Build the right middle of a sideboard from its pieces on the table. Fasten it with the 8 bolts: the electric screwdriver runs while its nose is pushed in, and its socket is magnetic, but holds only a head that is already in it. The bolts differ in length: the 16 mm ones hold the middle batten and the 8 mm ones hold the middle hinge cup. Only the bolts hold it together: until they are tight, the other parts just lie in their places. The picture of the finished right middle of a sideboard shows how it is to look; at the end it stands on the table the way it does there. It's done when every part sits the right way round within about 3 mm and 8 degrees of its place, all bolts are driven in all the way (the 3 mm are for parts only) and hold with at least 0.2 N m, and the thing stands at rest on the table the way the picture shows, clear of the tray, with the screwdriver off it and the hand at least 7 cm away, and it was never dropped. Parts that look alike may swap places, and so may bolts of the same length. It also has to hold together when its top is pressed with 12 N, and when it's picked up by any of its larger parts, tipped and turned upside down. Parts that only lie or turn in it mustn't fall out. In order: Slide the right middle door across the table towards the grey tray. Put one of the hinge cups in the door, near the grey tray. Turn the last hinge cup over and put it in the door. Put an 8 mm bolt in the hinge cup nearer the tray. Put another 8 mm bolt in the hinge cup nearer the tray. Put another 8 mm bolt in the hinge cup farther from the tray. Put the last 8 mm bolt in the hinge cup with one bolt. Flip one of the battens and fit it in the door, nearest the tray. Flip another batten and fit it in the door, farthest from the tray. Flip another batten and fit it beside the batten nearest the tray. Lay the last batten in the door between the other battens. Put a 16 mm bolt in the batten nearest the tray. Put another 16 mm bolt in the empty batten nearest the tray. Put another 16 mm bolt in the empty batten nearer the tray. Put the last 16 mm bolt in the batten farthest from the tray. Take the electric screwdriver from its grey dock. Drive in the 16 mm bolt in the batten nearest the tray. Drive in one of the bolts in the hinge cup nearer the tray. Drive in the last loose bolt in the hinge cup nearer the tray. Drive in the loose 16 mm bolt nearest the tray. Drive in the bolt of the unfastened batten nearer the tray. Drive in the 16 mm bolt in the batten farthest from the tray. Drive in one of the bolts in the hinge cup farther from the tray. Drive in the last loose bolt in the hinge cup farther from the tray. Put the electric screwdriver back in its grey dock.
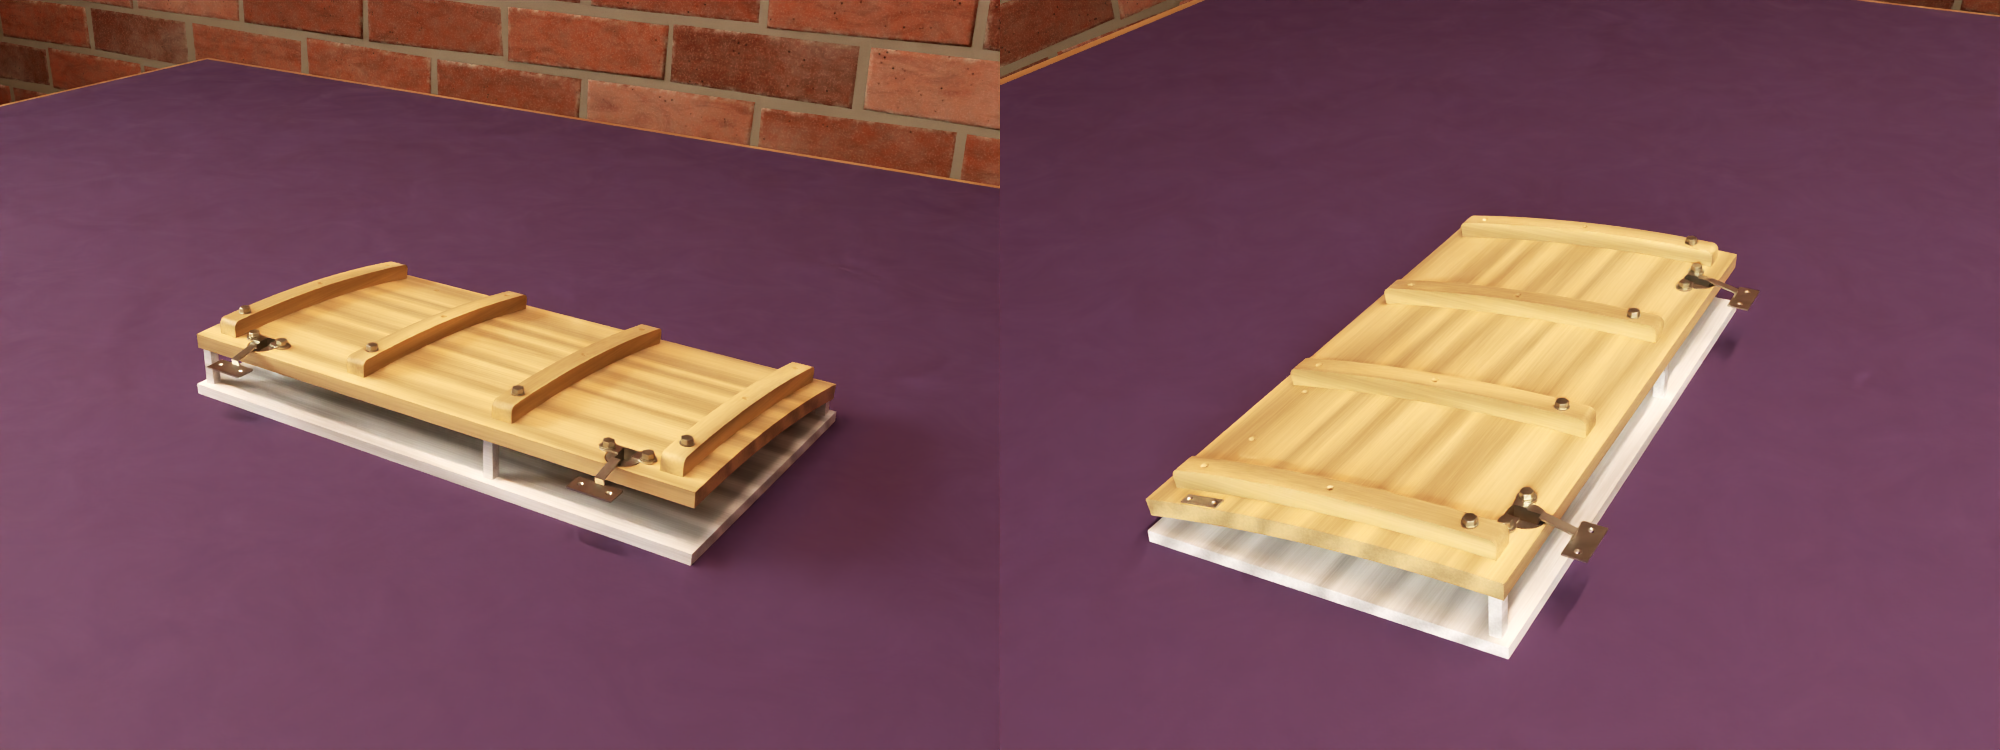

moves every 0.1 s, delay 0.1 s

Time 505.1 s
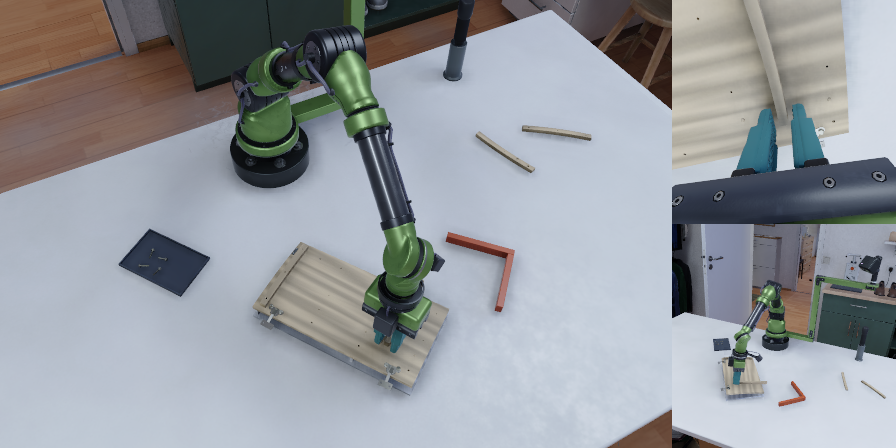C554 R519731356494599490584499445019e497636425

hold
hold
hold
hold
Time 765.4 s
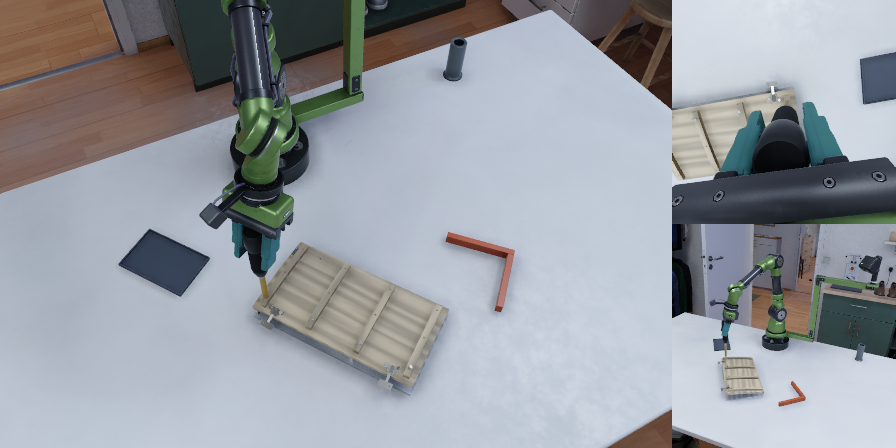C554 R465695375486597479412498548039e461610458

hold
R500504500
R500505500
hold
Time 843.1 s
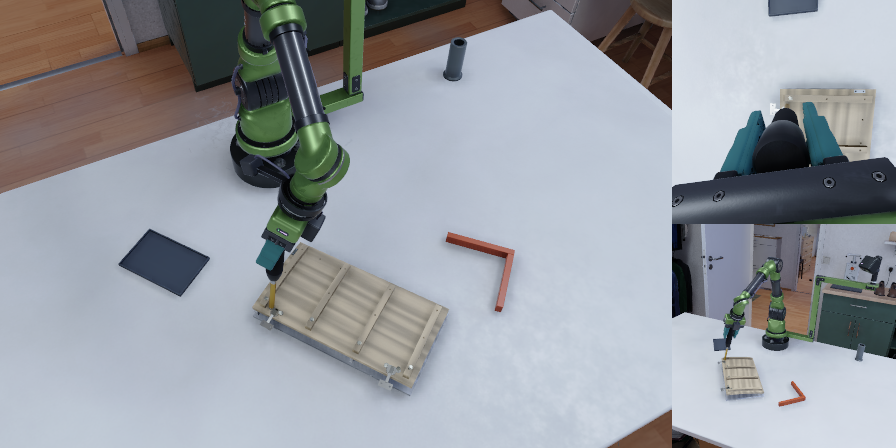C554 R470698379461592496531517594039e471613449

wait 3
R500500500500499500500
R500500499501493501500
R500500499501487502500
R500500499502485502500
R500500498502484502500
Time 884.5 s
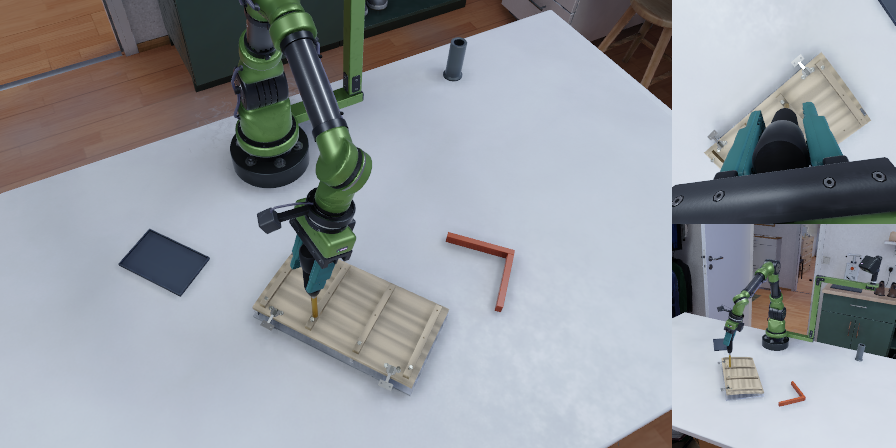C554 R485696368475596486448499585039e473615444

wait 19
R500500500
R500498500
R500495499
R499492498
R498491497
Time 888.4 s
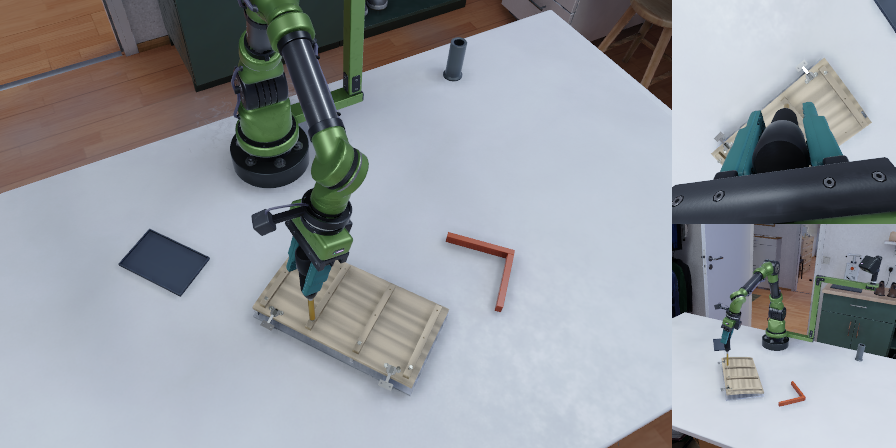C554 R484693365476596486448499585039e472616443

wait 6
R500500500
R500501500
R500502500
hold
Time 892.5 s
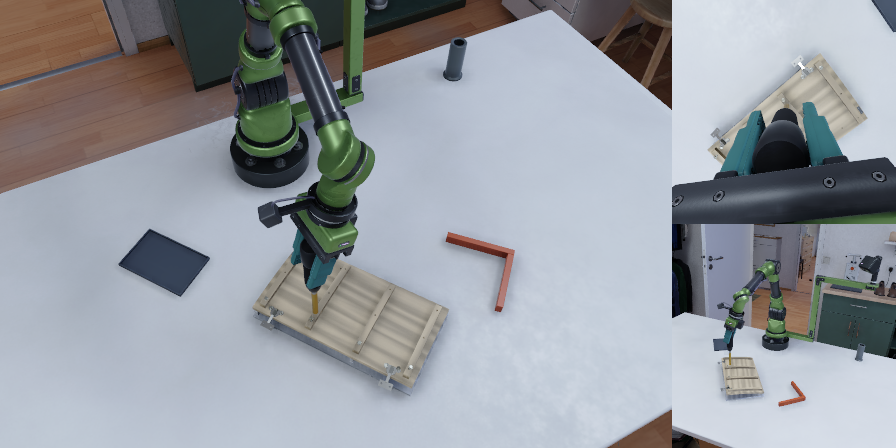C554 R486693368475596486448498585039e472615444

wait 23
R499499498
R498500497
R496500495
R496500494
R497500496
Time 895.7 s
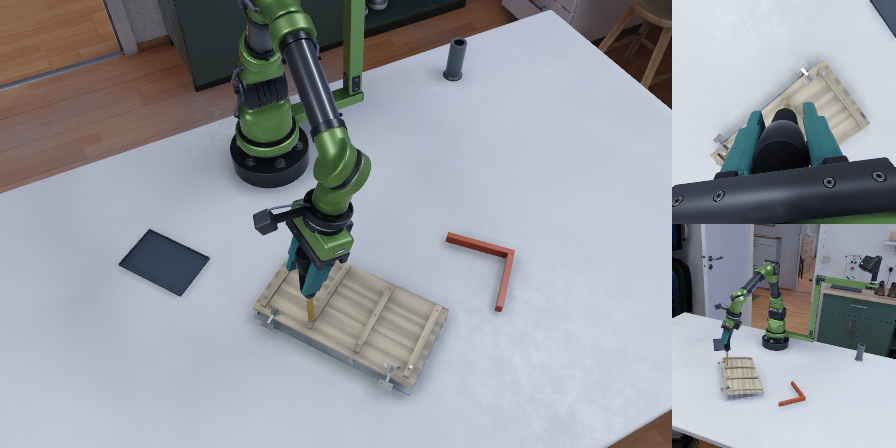C554 R484693365474596486448498585039e473616442

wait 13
R501499501
hold
hold
hold
hold
hold
hold
hold
hold
R500500500
R500501500
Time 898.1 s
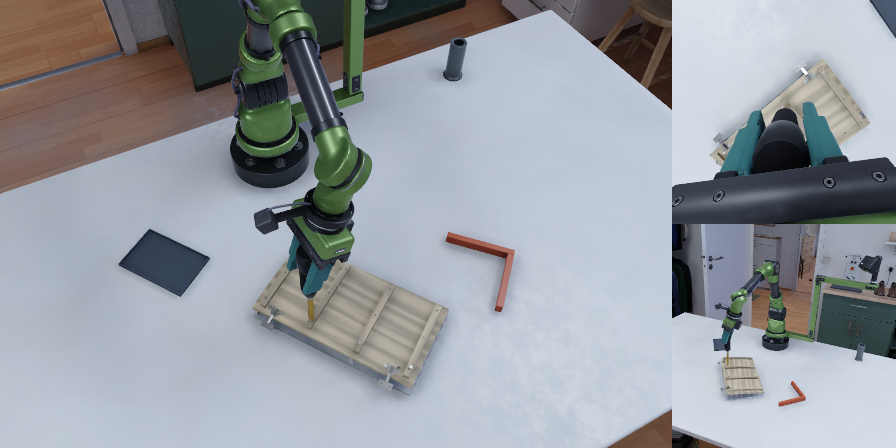C554 R484693365474596486448498585039e473616442

R500501500
R500501500
hold
hold
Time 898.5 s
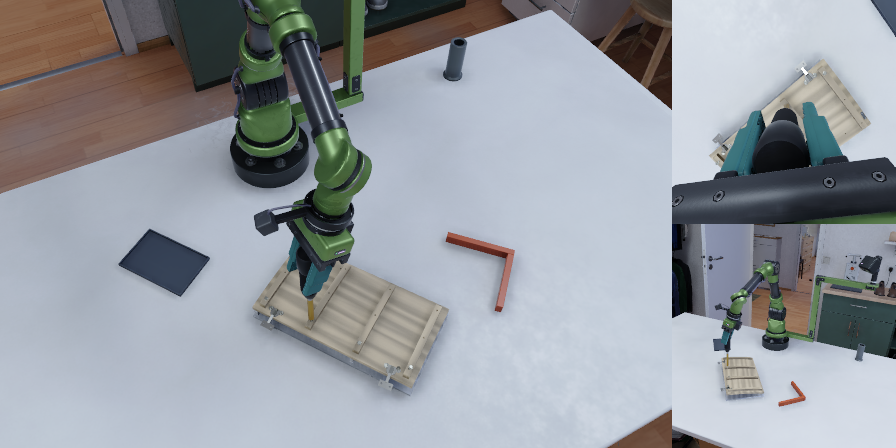C554 R484694365474596486448498585039e473616442

hold
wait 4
R500499499
hold
R499499499
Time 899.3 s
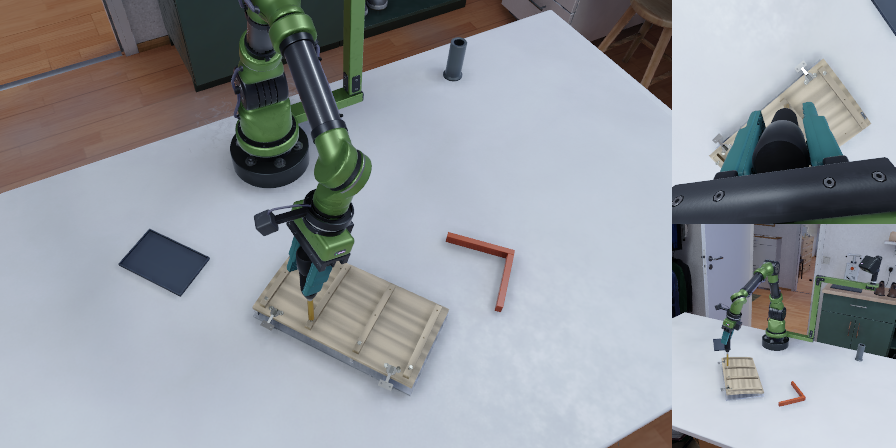C554 R484694365474596486448498585039e473616442

hold
hold
hold
hold
Re496500498
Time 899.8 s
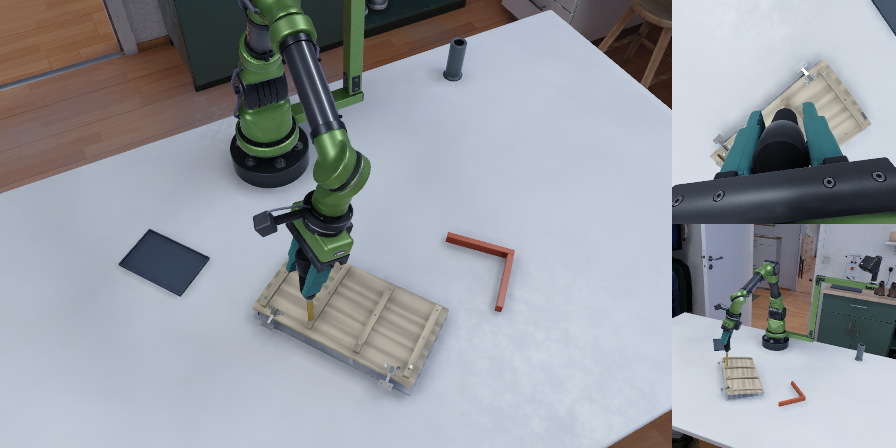C554 R484694365474596487448498585039e473616442

hold
hold
hold
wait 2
R500501500
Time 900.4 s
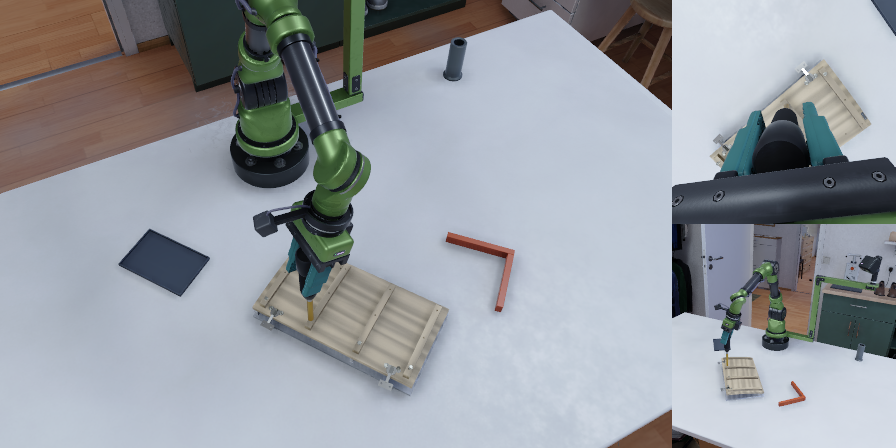C554 R484694365474596487448498585039e472616442

R501504500
R501505500
R500507500
R500506500500500500500
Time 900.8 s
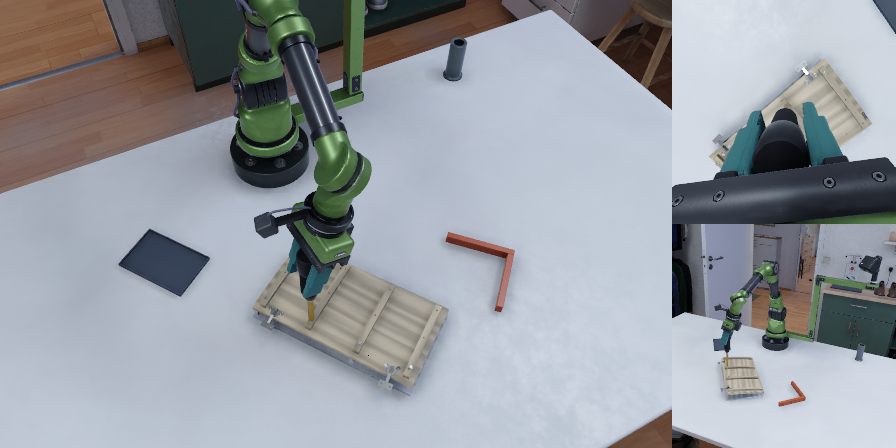C554 R484695365474596487448498585039e472616441

hold
R500505500
hold
hold
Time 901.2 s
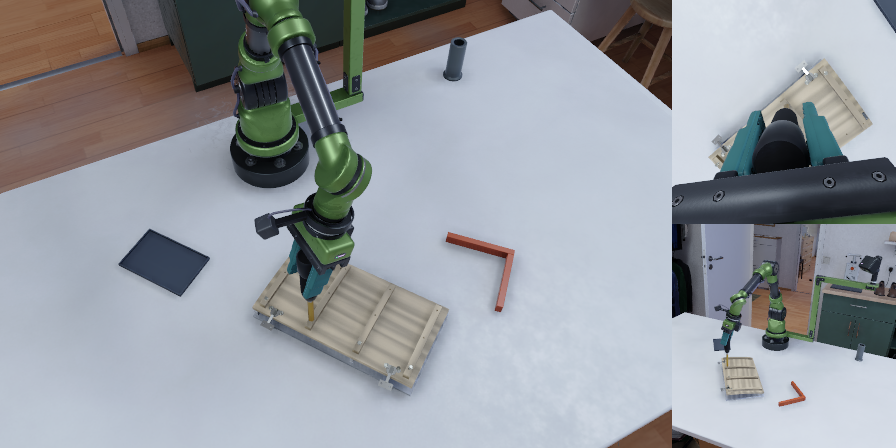C554 R484695365474596487448497585039e472616441

R500505500
hold
R500505500
hold
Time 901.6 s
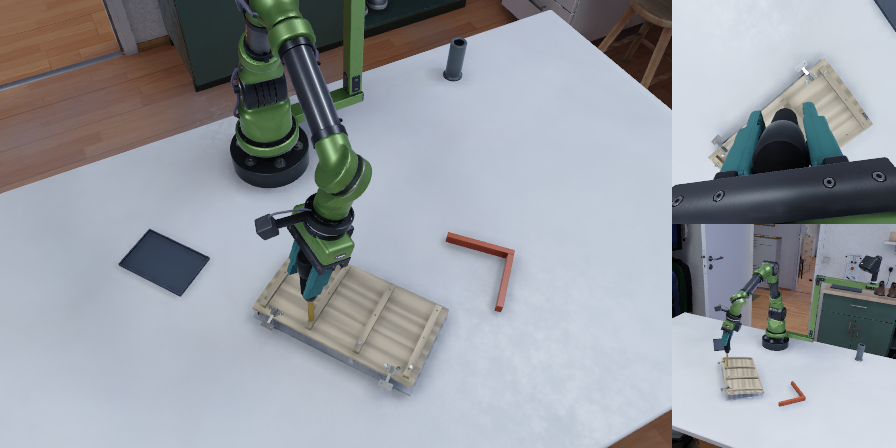C554 R484696365474596487448497585039e472616441

R500505500
hold
R500505500
hold
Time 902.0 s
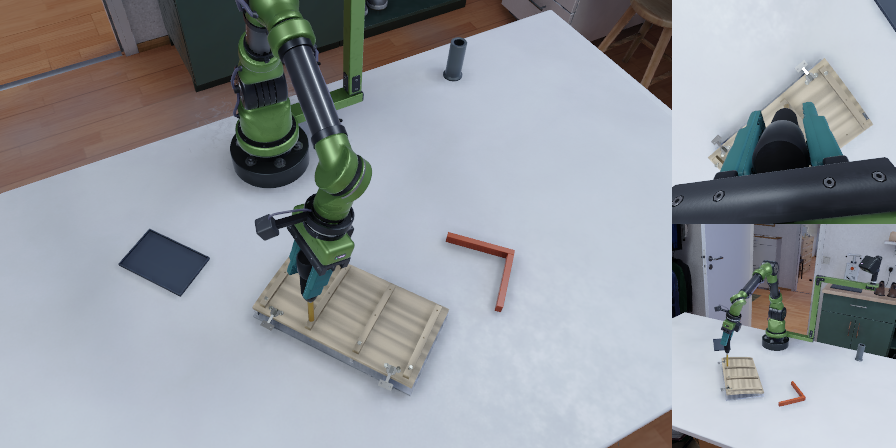C554 R484696365474596487448497585039e472616441

R500505500
hold
R500505500
hold
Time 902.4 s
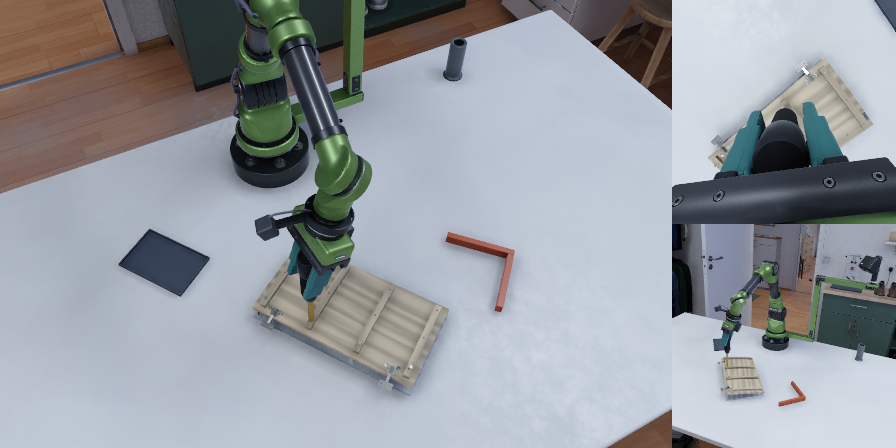C554 R484696365474596487448497585039e472616441

R500505500
hold
R500505500
hold
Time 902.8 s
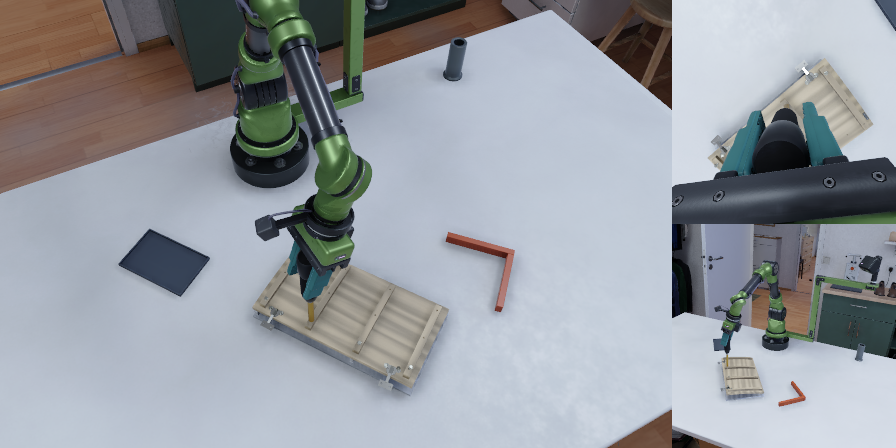C554 R484696365474596487448497585039e472616441

R500505500
hold
R500505500
hold
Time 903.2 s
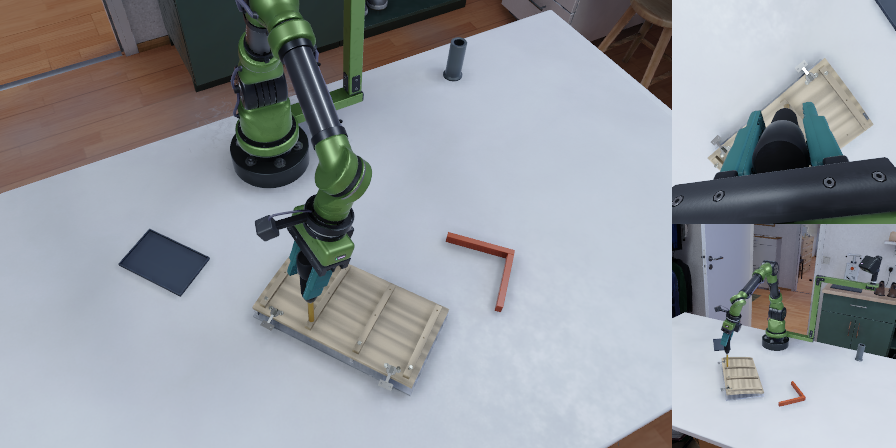C554 R484696365474596487448497585039e472616441

R500505500
hold
hold
R500505500
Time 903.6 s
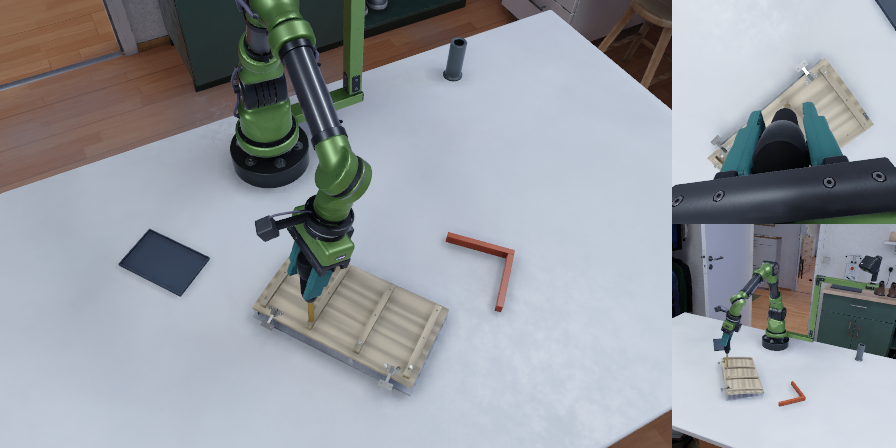C554 R484696365474596487448497585039e472616441

hold
hold
R500505500
hold
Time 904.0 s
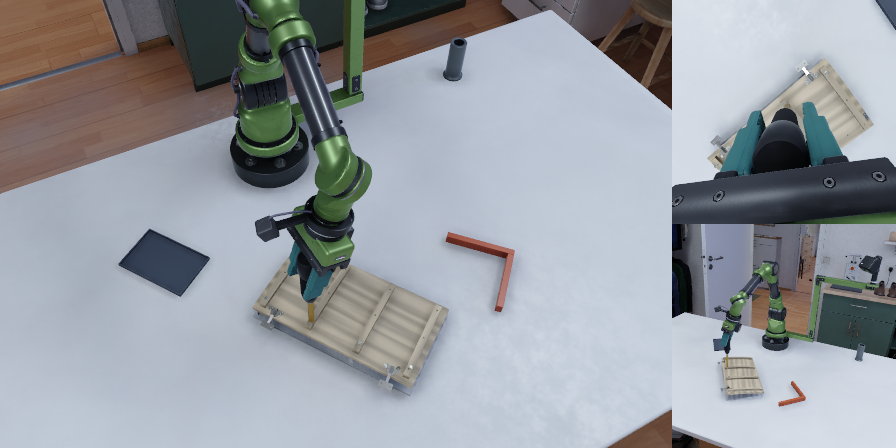C554 R484696365474596487448497585039e472616440

hold
R500505500
hold
hold
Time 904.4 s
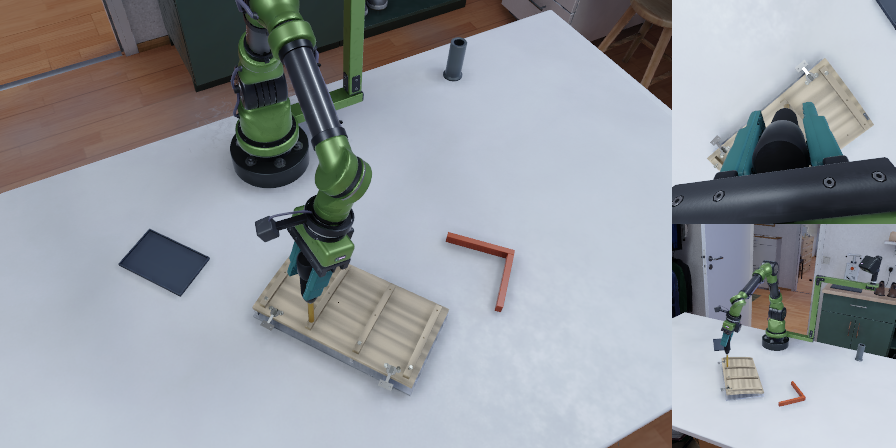C554 R484697365474596487448497585039e472616440

R500505500
hold
R500505500
hold
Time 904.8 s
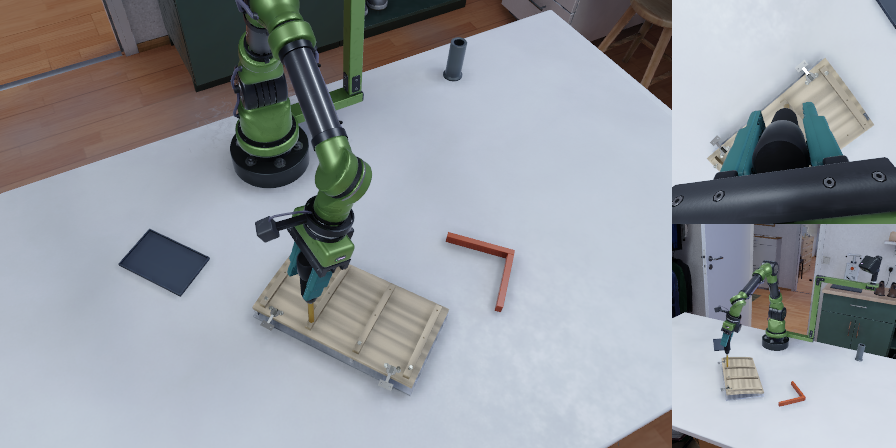C554 R484697365474596487448497585039e472616440

R500505500
hold
R500505500
hold
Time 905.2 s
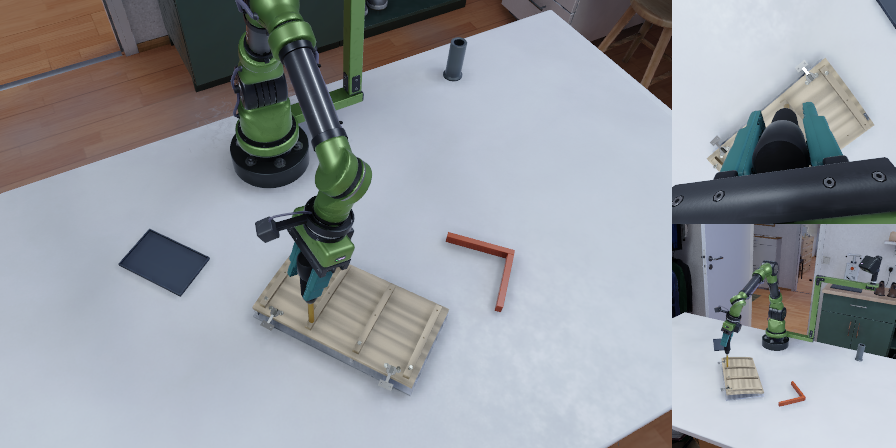C554 R484697365474596487448497585039e472616440

hold
R500505500
hold
hold
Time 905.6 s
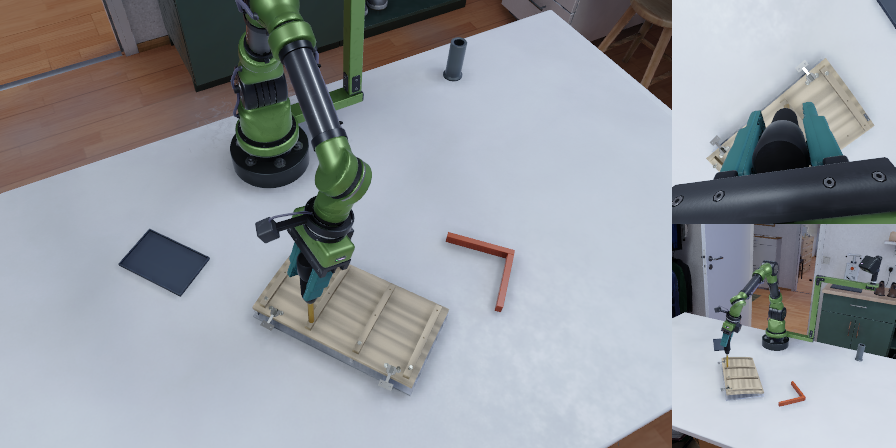C554 R484697365474596487447497585039e472616440

hold
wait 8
R500504500
R500502500
R501500499501500500500
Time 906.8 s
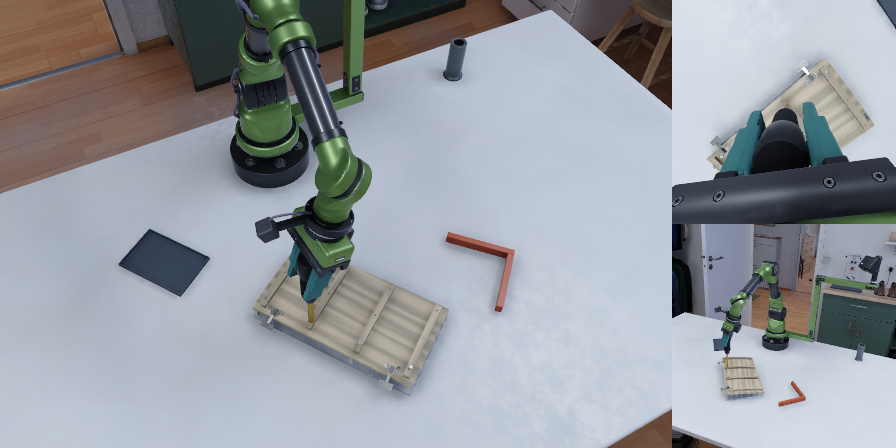C554 R484697365474596487448497585039e472616440

R502500497503500502500
R505501493506500504500
R507503490509500505500
R508504488510500506500
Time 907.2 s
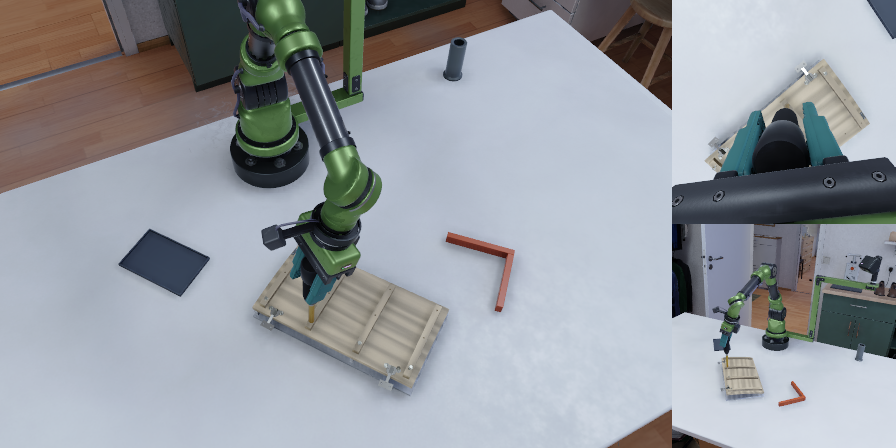C554 R486696362468595496448486585039e476621433

R508504487510500507500
R508505487510500506500
R508506487510499506500
R508507488509499506500
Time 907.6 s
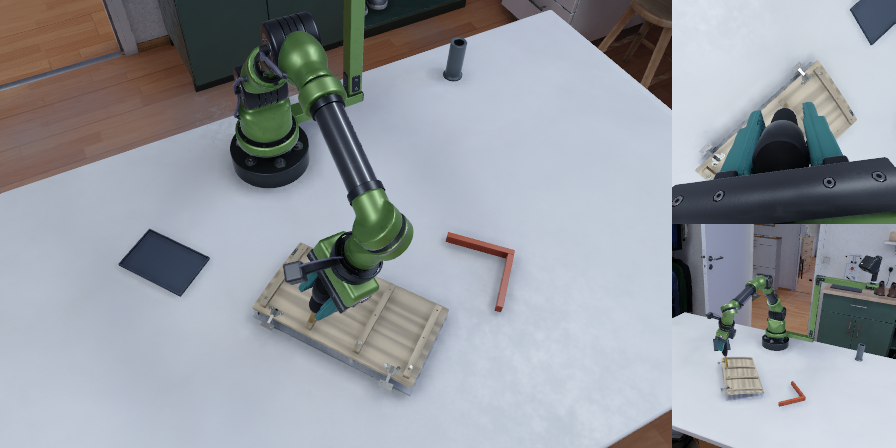C554 R489697356459590512451466580039e484633420

R507507490507500505500
R505505493504500503500
R503503496502500501500
R501501498
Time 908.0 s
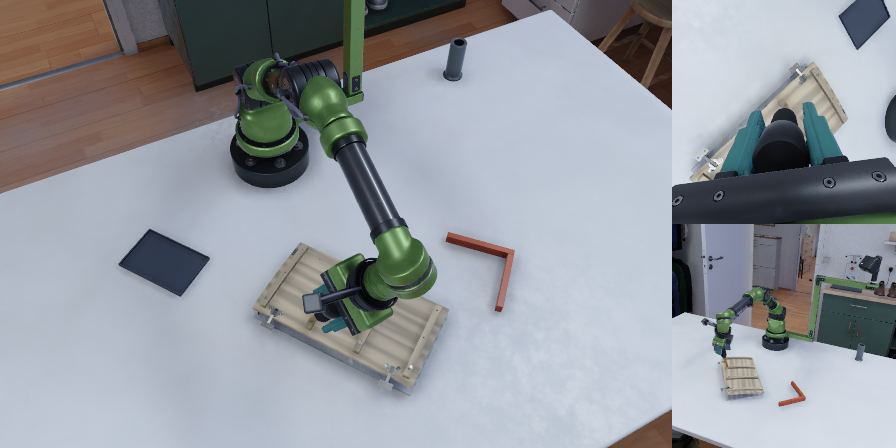C554 R491698353453586521454456577039e489643413

R501500499
R501498499
R501496499
R500494500
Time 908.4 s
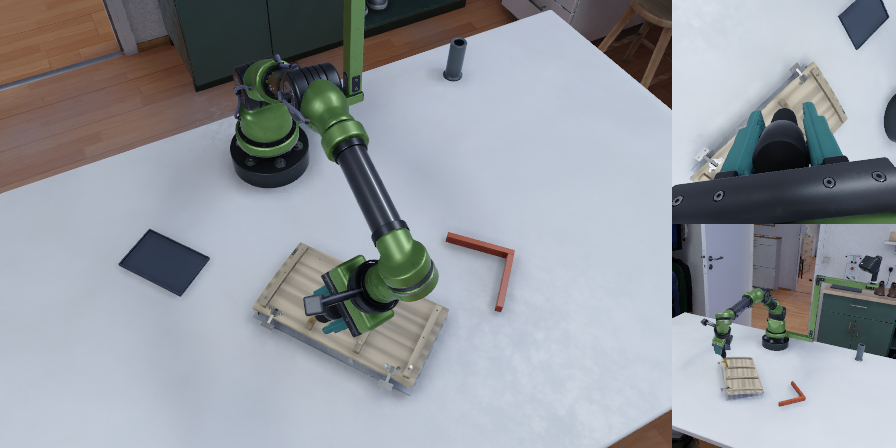C554 R492698353454586520453457577039e489643413

R500495500
R500497500
hold
hold
hold
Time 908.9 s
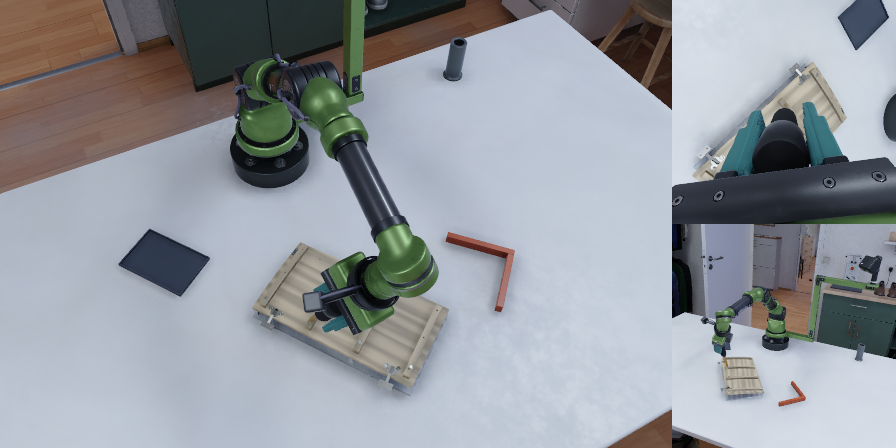C554 R492697353454586520453457577039e489642413

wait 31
R502497501499500499500
R506495501496500497500
R512493503491500494500
R519492505487500491500
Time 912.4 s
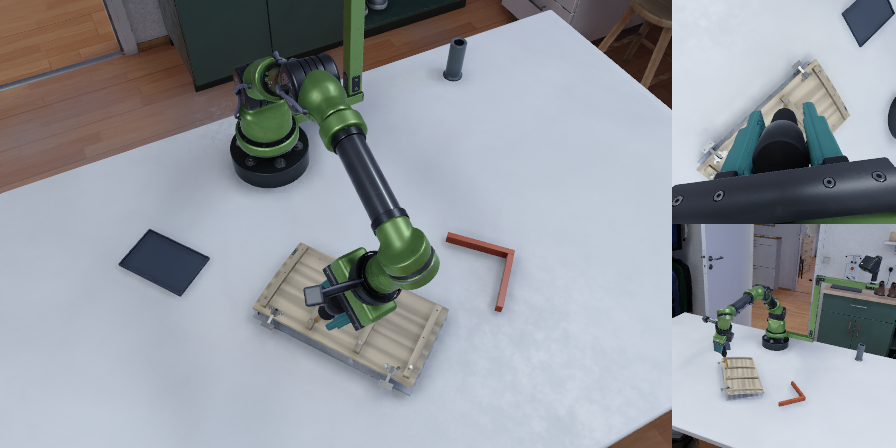C554 R494695354458590514451465580039e487637417

R524493506484500489500
R525496506482500489500
R520499506486500492500
R513501505492500495500
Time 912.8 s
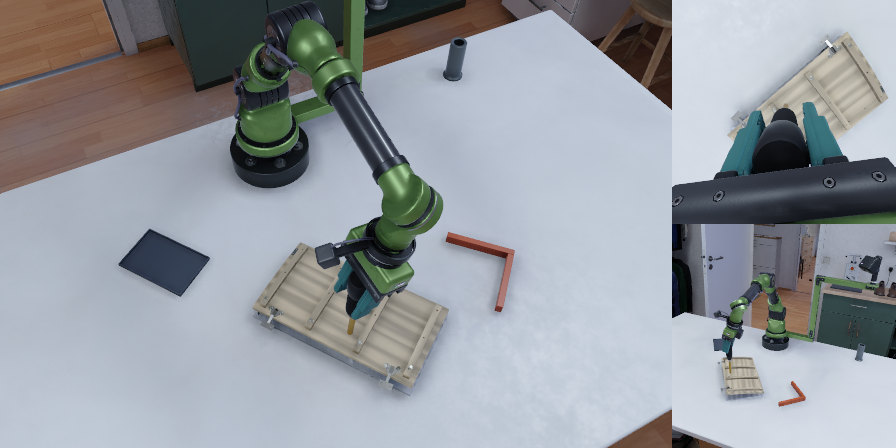C554 R504694356472595491448493585039e483626428

R506501502496500497500
R502500500
hold
R500499500
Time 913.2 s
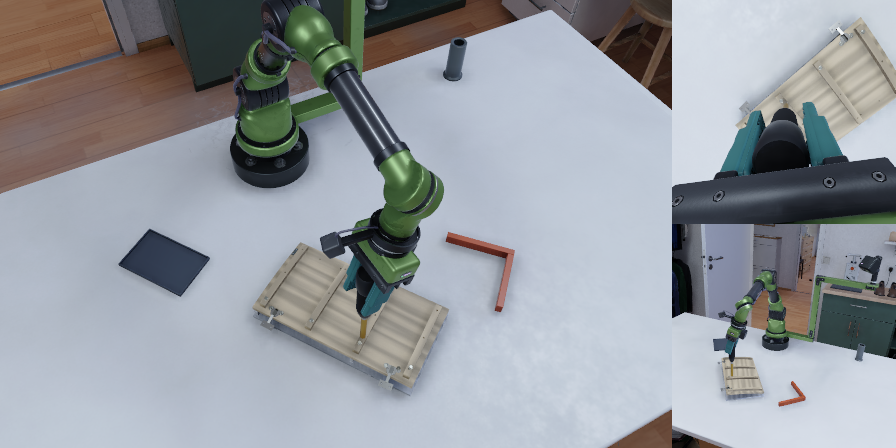C554 R506694357474596487448497585039e482624430

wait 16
R500500500
R500502500
R500503500
R500504500
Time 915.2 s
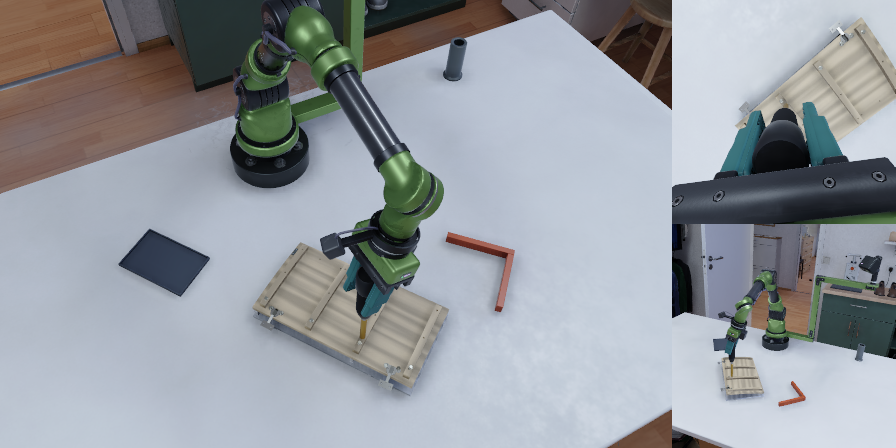C554 R506695357474596487448497585039e482625430

R500504501
hold
R501501500
hold
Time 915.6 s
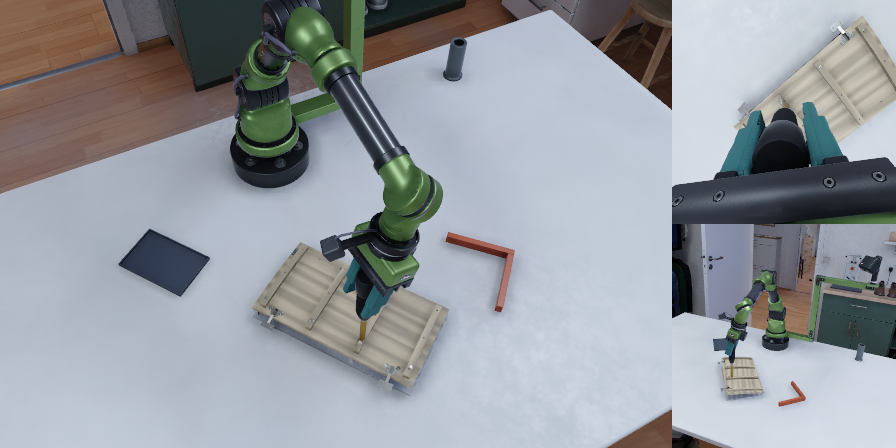C554 R506696357474596487448497585039e483625430

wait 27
R500500500
R499498500
R499496499
R499492498
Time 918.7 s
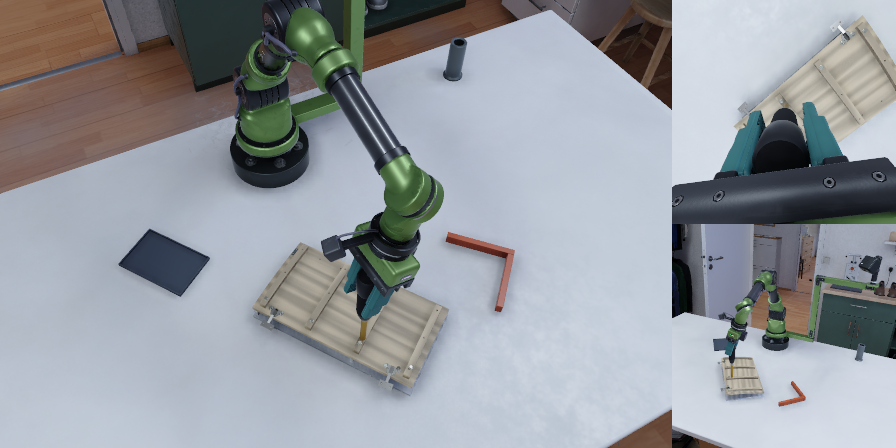C554 R506696357474596488448497585039e482625430

R499491497
R498493495499500500500
R497497494
R497499495
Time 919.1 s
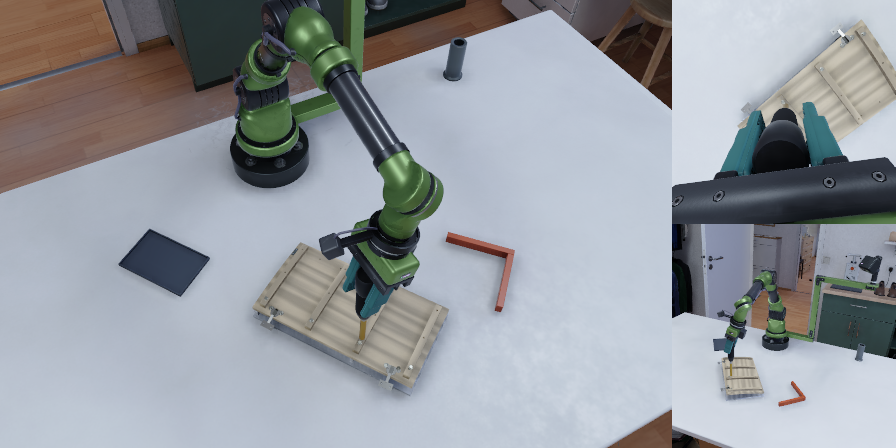C554 R505693355474596487448498585039e482625429

R499500497
hold
R500499500
hold
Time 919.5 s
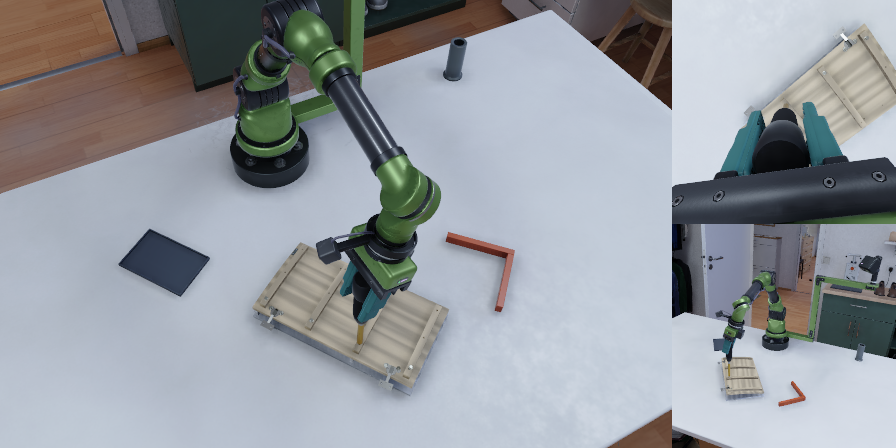C554 R505693354474596487448498585039e482625428

hold
hold
hold
hold
hold
hold
R501499500
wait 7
R500500500
R500501500
R500501500
R500501500
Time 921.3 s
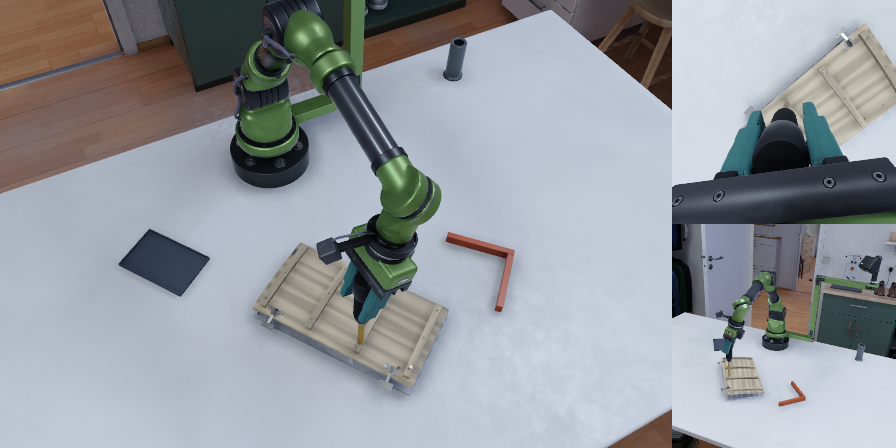C554 R505694354474596487448498585039e482625428

hold
hold
hold
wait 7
R500502500
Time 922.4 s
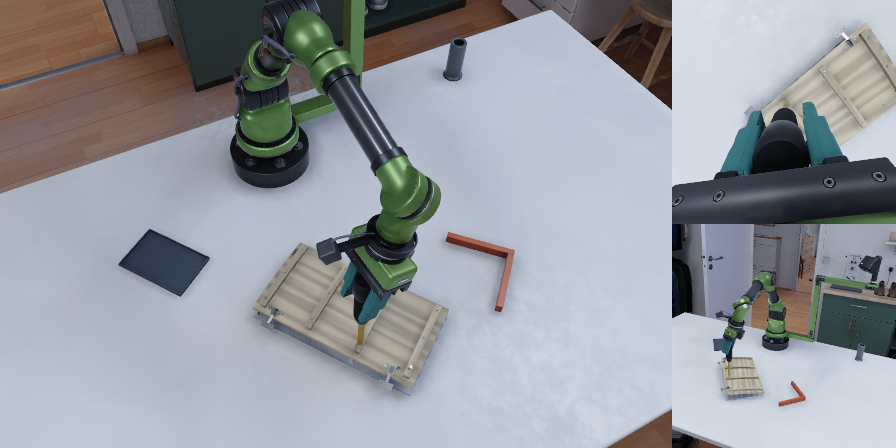C554 R505694354474596487448498585039e482625428

R499504501
R499505501
hold
R499505501
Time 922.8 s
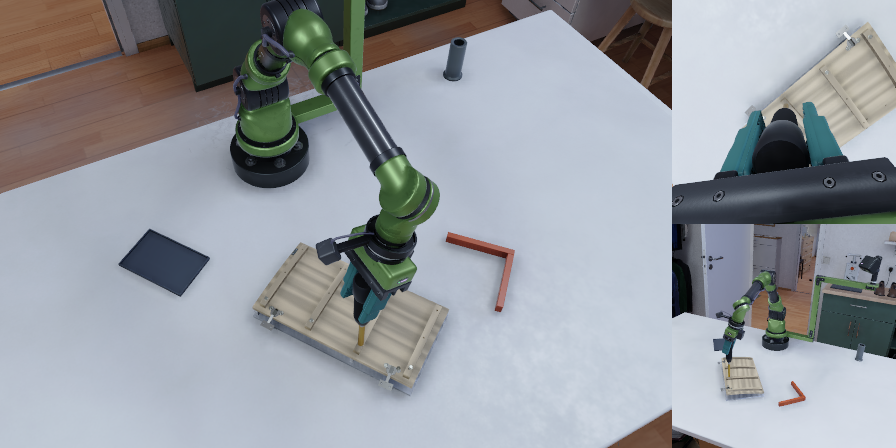C554 R505694354475596486448499585039e482625429

R499505501
R499505501
R498506502
hold
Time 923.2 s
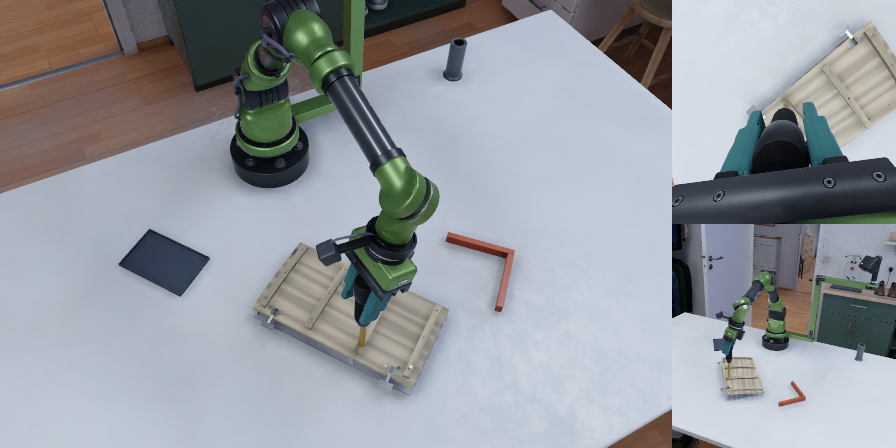C554 R505695354475596485448500585039e482625429

R498505502
R498506502
hold
hold
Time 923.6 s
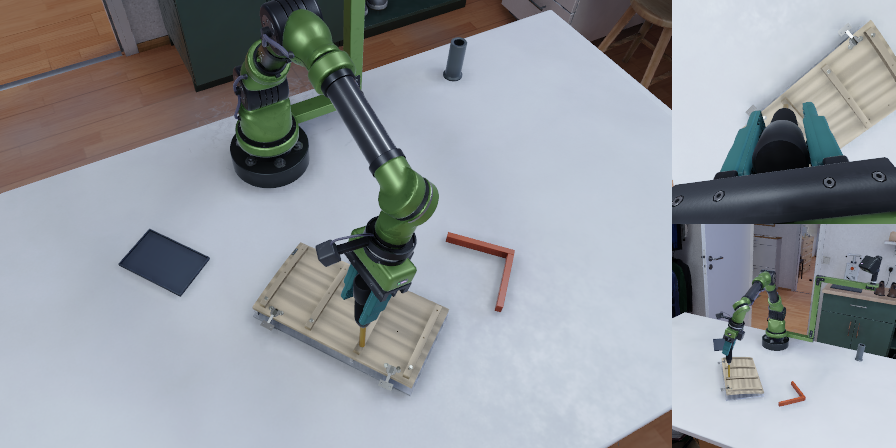C554 R505695354476596485448500585039e482625429

R498506502
hold
hold
hold
R498506502
hold
R498507502
hold
hold
R498506502
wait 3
R498507502
hold
hold
R498506502
hold
hold
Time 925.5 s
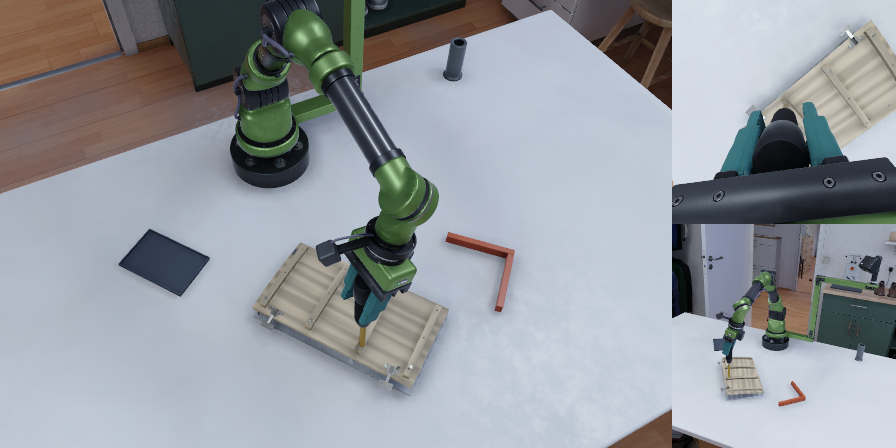C554 R505695354475596485448500585039e482625429

hold
R498507502
hold
hold
hold
R498506502
hold
hold
hold
R498507502
hold
hold
hold
R498506502
hold
hold
R498507502
hold
hold
hold
R498506502
hold
hold
R498507502
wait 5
R499507501
hold
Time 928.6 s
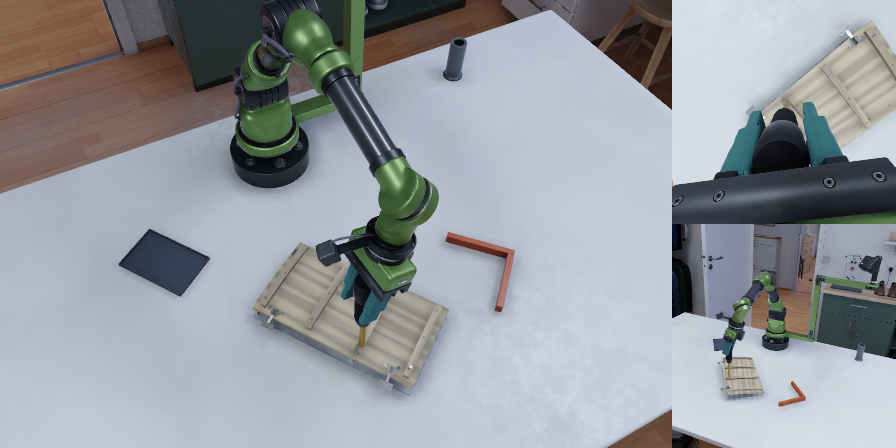C554 R505695354475596485448500585039e482625429

R499506502
R498506503
R497505503
hold
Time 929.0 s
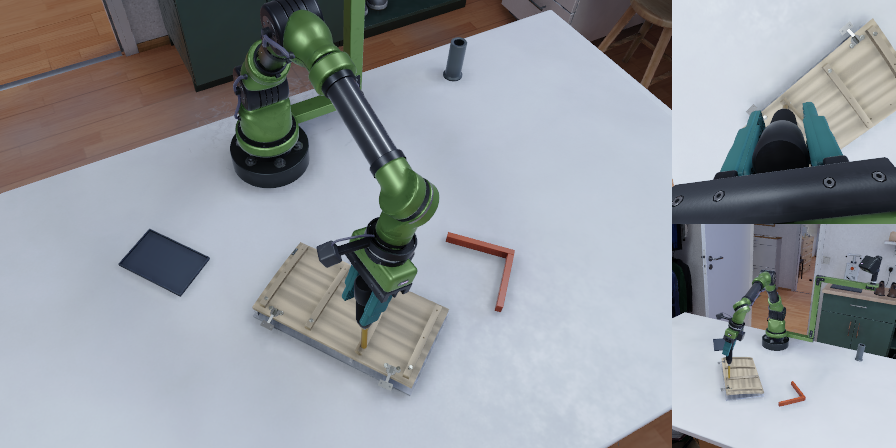C554 R505696354476596485448500585039e482625429

R496506502
R496507502
R497507502
hold
